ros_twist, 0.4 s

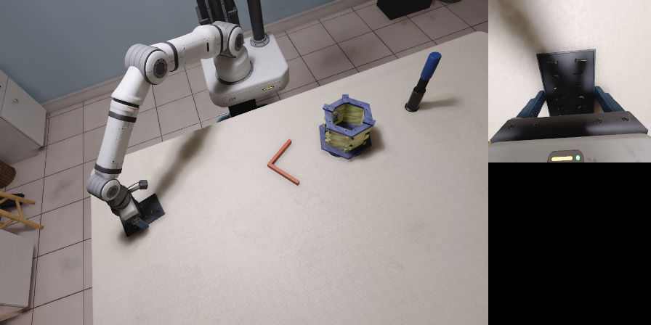R 566 -471 19, 0 0 -100, 95 31 0, 96. Base. Camera 1062 -42 937, -53 -2 -85, 23 96 -17

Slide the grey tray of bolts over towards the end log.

twist: {linear: {x: 0.054, y: 0.115, z: 0.007}, angular: {x: 0.00, y: -0.01, z: 0.20}}
gripper: {position: 0.082}
cmd_vel: {linear: {x: 0.000, y: 0.000}, angular: {z: 0.000}}
